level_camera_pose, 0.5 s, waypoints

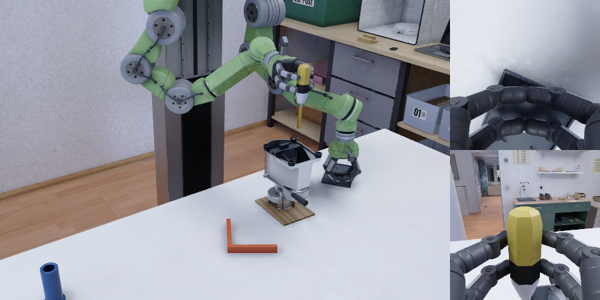R 224 456 1334, 40 8 -91, -91 -2 -40, 26, tips 19 -21 146, 18 21 145, -18 21 146, -18 -21 146. L 396 827 1431, 3 100 -3, -100 3 -5, 0, tips 18 6 129, 18 -5 128, -18 -7 130, -18 7 130. Base. Camera 1597, 1 45 89, 100 -1 0
R556614583540508409409498460026t500500500i500500500m500500500r500500500 L599707608503600497400503495000t500500500i500500500m500500500r500500500 B500500500

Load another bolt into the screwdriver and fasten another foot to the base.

R574610577576514436436496423011t500532483i501454470m501453469r501545474 L601699600518596477411526537000t500497498i500506496m500509495r500491495
